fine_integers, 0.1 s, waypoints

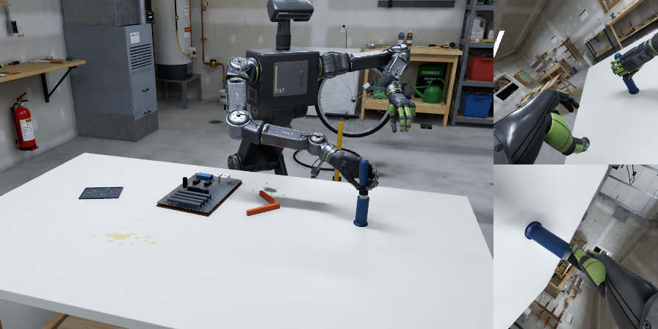R 705 -74 912, 90 -34 -27, 31 94 -17, 0, tips 61 99 77, 23 89 108, 5 98 116, -14 96 113, -34 90 99. L 520 240 1020, 33 -10 -94, -91 24 -34, 60, tips 15 -9 124, 24 -85 126, 6 -84 125, -10 -40 66, -21 -39 60. Base. Camera 1731 -892 1476, -86 36 -36, 39 92 0
70485,-7410,91203,1731,18551,-3778,0,6120,9913,7717,2329,8891,10773,463,9766,11589,-1436,9604,11291,-3435,9031,9879,52004,23962,102042,-17693,23094,-4104,6020,1512,-929,12426,2406,-8471,12572,615,-8429,12515,-1028,-4010,6559,-2118,-3944,5955,0,0,0

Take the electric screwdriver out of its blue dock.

70531,-7599,91158,1727,18547,-3814,50,6420,9513,8017,2329,7891,10473,463,8475,11232,-1379,8189,10788,-3135,6830,9079,51999,23927,102044,-17692,23094,-4093,5993,1517,-868,12428,2403,-8549,12563,612,-8516,12514,-1031,-4009,6449,-2112,-3941,5892,35,44,2
